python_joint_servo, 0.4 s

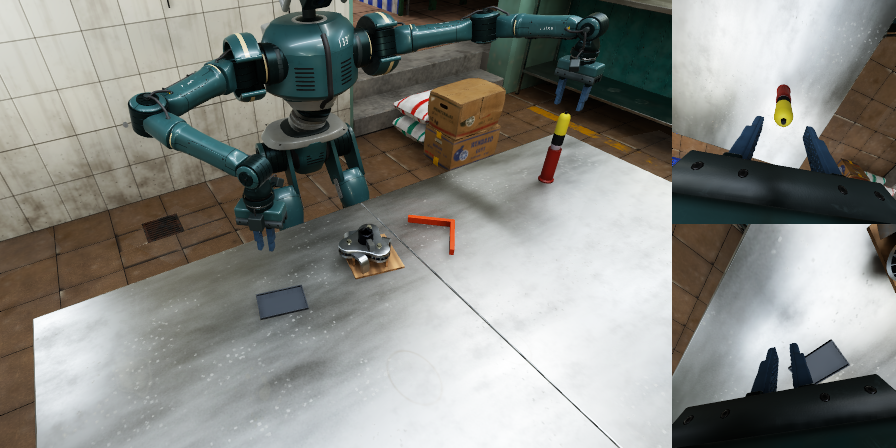R joints 88 60 -102 99 -94 76 -105, 460 -320 93, 0 0 -100, 58 81 0, 17. L joints 109 67 -103 49 -88 99 -95, 455 623 262, -1 0 -100, -97 -24 1, 56. Torso joints 370. Base. Camera 1295 -501 806, -72 32 -62, 43 90 -3
right.servo_j([1.535, 1.049, -1.788, 1.725, -1.634, 1.328, -1.837])
right.gripper.move(0.017)
left.servo_j([1.901, 1.174, -1.791, 0.857, -1.535, 1.720, -1.655])
left.gripper.move(0.056)
torso.move(0.370)
base.move(0.000, 0.000, 0.000)

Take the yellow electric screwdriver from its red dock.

right.servo_j([1.536, 1.048, -1.788, 1.726, -1.634, 1.329, -1.835])
left.servo_j([1.867, 1.195, -1.790, 0.887, -1.526, 1.677, -1.644])
left.gripper.move(0.050)
